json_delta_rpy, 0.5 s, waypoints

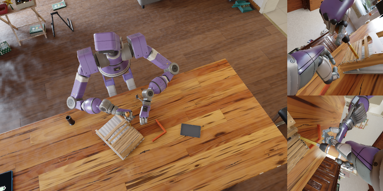R 527 -40 969, 92 15 -36, -18 98 -5, 0, tips 66 95 78, 21 31 75, 5 28 62, -11 27 53. L 499 41 866, 39 -22 -89, -77 45 -45, 2, tips 18 -34 106, 18 -60 108, 7 -43 74, -10 -40 66. Base. Camera 1224 -98 2397, -52 12 -84, 34 94 -7

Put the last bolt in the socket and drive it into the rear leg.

{"right": {"position": {"x": 1.5, "y": 0.5, "z": -3.2}, "rotation": {"roll": 0.0, "pitch": 0.3, "yaw": 0.1}, "thumb": {"thumb_x": -1.9, "thumb_y": 0.0, "thumb_z": 1.4}, "index": {"index_x": -0.5, "index_y": 0.0, "index_z": -5.5}, "middle": {"middle_x": 0.5, "middle_y": 1.8, "middle_z": -2.7}, "ring": {"ring_x": -0.2, "ring_y": 2.3, "ring_z": -2.4}}, "left": {"position": {"x": -0.1, "y": 0.0, "z": 0.0}, "thumb": {"thumb_x": 0.1, "thumb_y": -0.1, "thumb_z": 0.0}, "index": {"index_x": 0.0, "index_y": 0.2, "index_z": -0.1}, "middle": {"middle_x": 0.0, "middle_y": -0.1, "middle_z": 0.2}, "ring": {"ring_x": 0.0, "ring_y": 0.1, "ring_z": -0.5}}, "base": {"forward": 0.0, "left": 0.1, "turn_left": 0.0}}
